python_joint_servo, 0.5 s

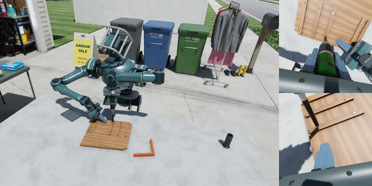R joints 73 40 -94 116 -93 39 -21, 372 21 30, 0 71 -71, 100 1 0, 0. L joints 118 32 -98 115 -66 87 -85, 362 87 200, 0 0 -100, 26 -97 0, 35. Torso joints 278. Base. Camera 1360 533 930, -83 -21 -51, -27 96 4
right.servo_j([1.283, 0.693, -1.634, 2.019, -1.629, 0.688, -0.358])
right.gripper.move(0.000)
left.servo_j([2.056, 0.567, -1.719, 2.006, -1.152, 1.510, -1.486])
left.gripper.move(0.035)
torso.move(0.278)
base.move(0.000, 0.000, 0.000)

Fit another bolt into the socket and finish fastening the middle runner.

right.servo_j([1.280, 0.688, -1.640, 2.013, -1.636, 0.690, -0.354])
left.servo_j([2.049, 0.568, -1.722, 2.011, -1.159, 1.504, -1.483])
left.gripper.move(0.000)
